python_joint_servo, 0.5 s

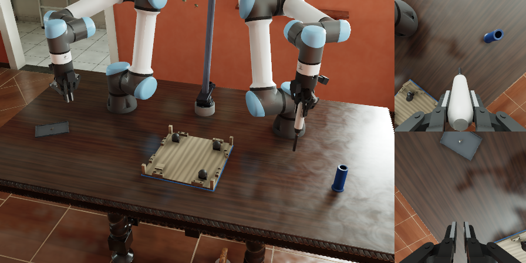R joints -23 -14 113 99 90 -83, 465 -449 276, 0 0 -100, -87 50 0, 11. L joints -28 -25 114 90 90 -77, 402 449 315, 0 0 -100, 75 66 0, 29. Camera 1724 401 1075, -80 -20 -56, -25 97 1
right.servo_j([-0.406, -0.249, 1.970, 1.722, 1.570, -1.455])
right.gripper.move(0.011)
left.servo_j([-0.493, -0.430, 1.986, 1.563, 1.567, -1.344])
left.gripper.move(0.029)

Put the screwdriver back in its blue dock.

right.servo_j([-0.405, -0.249, 1.970, 1.722, 1.571, -1.455])
left.servo_j([-0.744, -0.315, 1.910, 1.613, 1.576, -1.595])
left.gripper.move(0.000)
